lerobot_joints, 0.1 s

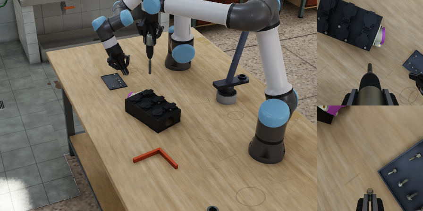R joints -19 3 128 105 78 107, 406 -342 834, -34 34 -88, 70 -53 -48, 3. L joints 52 20 71 90 91 92, 345 -165 1074, 0 2 -100, 64 -77 -1, 34. Camera 1084 1538 1946, -35 -76 -55, -91 41 2
{"right_j1.pos": -18.8, "right_j2.pos": 3.0, "right_j3.pos": 128.3, "right_j4.pos": 105.0, "right_j5.pos": 77.9, "right_j6.pos": 106.6, "right_grip.pos": 3, "left_j1.pos": 52.5, "left_j2.pos": 20.4, "left_j3.pos": 70.6, "left_j4.pos": 90.3, "left_j5.pos": 90.8, "left_j6.pos": 92.0, "left_grip.pos": 39}

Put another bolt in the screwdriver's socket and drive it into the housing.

{"right_j1.pos": -18.5, "right_j2.pos": 5.2, "right_j3.pos": 126.2, "right_j4.pos": 100.3, "right_j5.pos": 75.8, "right_j6.pos": 97.7, "right_grip.pos": 0, "left_j1.pos": 52.5, "left_j2.pos": 20.4, "left_j3.pos": 70.4, "left_j4.pos": 90.2, "left_j5.pos": 90.8, "left_j6.pos": 92.0, "left_grip.pos": 28}
